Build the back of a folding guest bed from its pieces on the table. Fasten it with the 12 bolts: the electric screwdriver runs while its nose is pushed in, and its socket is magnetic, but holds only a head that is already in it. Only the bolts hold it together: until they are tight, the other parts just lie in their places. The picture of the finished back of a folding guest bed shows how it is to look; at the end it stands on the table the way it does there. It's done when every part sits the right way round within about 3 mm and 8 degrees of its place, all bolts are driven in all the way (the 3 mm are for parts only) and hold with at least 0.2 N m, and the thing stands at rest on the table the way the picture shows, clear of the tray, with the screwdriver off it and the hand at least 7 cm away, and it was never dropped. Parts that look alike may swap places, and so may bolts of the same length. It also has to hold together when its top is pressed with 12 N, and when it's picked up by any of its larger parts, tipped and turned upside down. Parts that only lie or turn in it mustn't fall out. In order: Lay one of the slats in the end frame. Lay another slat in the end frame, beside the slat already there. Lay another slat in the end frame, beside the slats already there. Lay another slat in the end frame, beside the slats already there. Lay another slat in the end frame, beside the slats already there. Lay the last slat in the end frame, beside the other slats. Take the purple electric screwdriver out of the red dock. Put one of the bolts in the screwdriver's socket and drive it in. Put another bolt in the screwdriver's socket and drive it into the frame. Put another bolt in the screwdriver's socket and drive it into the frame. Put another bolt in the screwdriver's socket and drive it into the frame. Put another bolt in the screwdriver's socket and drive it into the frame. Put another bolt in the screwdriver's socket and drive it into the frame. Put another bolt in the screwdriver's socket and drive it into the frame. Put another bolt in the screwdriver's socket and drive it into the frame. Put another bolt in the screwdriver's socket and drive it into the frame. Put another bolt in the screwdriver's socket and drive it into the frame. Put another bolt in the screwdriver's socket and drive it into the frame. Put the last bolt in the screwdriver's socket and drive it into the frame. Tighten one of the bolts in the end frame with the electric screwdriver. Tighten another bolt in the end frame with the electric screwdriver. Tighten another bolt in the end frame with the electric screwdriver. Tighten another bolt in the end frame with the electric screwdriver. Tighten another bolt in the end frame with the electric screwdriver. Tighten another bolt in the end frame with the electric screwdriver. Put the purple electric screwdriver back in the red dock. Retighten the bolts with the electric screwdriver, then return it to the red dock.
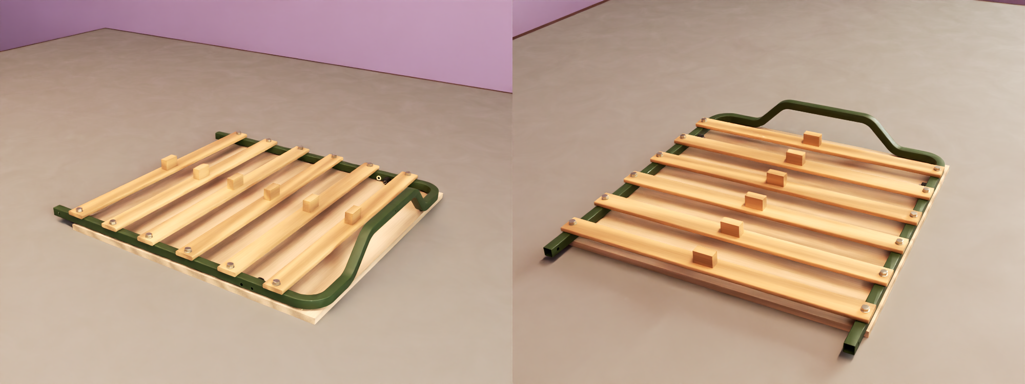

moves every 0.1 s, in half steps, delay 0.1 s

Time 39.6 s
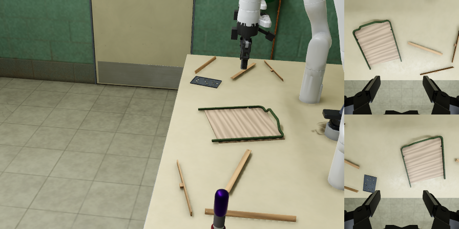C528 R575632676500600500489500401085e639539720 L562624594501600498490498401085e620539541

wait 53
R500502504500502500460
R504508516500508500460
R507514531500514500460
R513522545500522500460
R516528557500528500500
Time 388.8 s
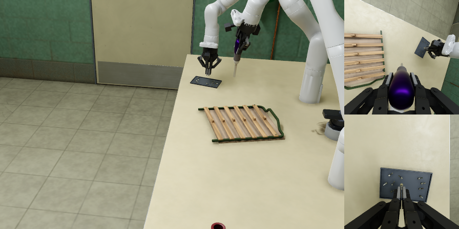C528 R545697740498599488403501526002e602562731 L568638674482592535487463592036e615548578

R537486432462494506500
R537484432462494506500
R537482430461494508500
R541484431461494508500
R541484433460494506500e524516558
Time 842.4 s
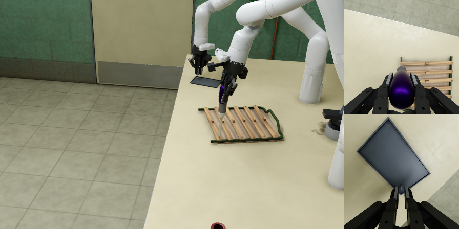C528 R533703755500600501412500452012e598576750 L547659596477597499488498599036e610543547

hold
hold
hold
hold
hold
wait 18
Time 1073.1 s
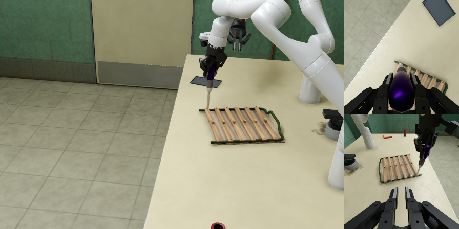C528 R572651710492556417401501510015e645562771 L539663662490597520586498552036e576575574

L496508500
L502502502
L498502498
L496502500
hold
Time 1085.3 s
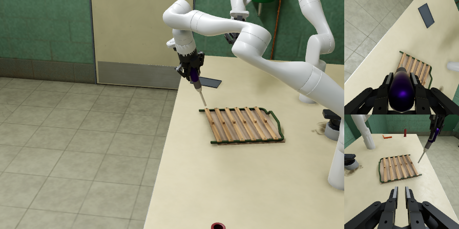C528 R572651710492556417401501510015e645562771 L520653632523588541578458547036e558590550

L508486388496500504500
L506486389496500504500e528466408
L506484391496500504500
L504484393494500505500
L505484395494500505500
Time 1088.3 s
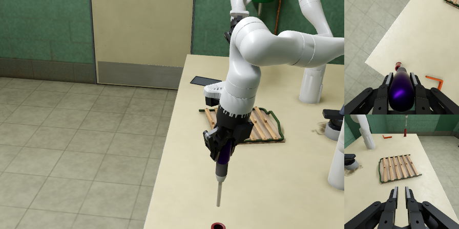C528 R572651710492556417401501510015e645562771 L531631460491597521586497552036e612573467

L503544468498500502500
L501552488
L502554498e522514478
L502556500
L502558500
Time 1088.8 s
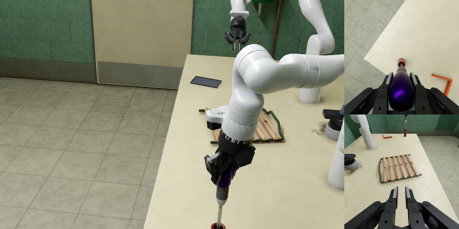C528 R572651710492556417401501510015e645562771 L532645453490597520586498552036e615578461

L502556500
L500554502
L500556500
L498554500
L500544500e506520485
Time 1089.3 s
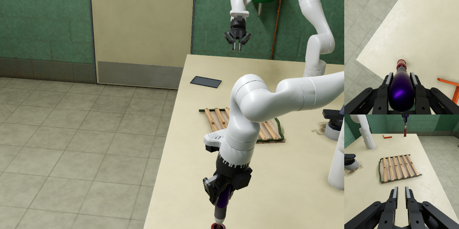C528 R572651710492556417401501510015e645562771 L532661453490597521586498552036e618583457

L500532502
L500514500
L500502500
hold
hold
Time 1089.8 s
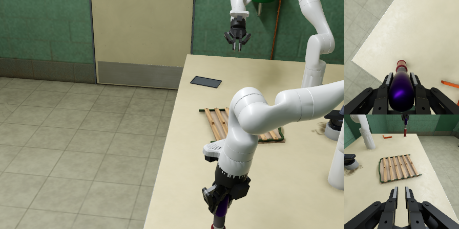C528 R572651710492556417401501510015e645562771 L532666453490597520586498552036e618586454

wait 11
L500502500500500500524
hold
hold
hold
hold
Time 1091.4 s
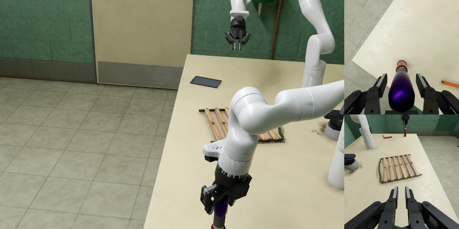C528 R572651710492556417401501510015e645562771 L532667453490597520586499551060e618586454

hold
L500496500
L502486500
L502474500
L500456500
L498440502
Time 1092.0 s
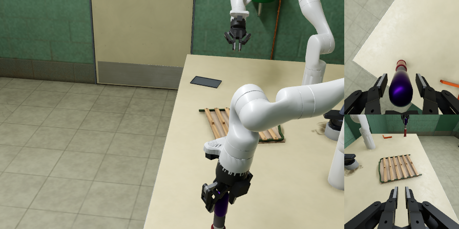C528 R572651710492556417401501510015e645562771 L533664453489597520586498552060e619585455

L496422502
L498420502
L498426500
L498440500e485490514
L498458500
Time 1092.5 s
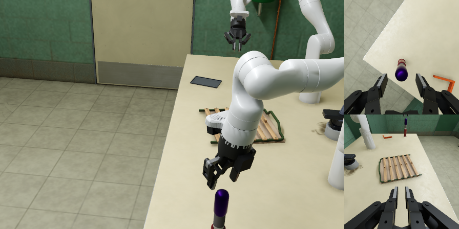C528 R572651710492556417401501510015e645562771 L532645454489597520586499552060e616578461

L500474500
L500488500
hold
hold
hold
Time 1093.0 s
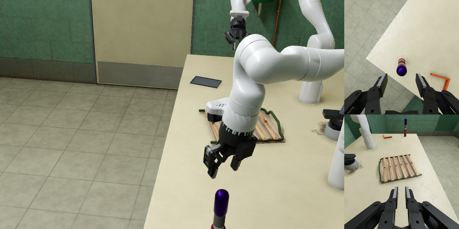C528 R572651710492556417401501510015e645562771 L532638454489597520586499551060e614577463

hold
hold
hold
hold
hold
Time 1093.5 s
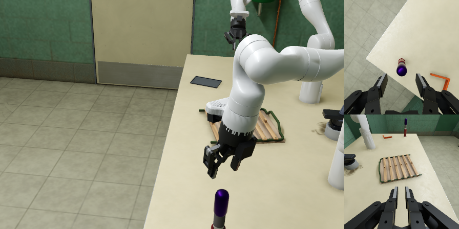C528 R572651710492556417401501510015e645562771 L532638454490597520586498552060e614577463

hold
hold
hold
hold
hold
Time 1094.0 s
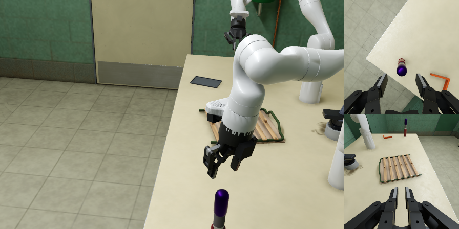C528 R572651710492556417401501510015e645562771 L532638454490597520586498552060e614577463

done
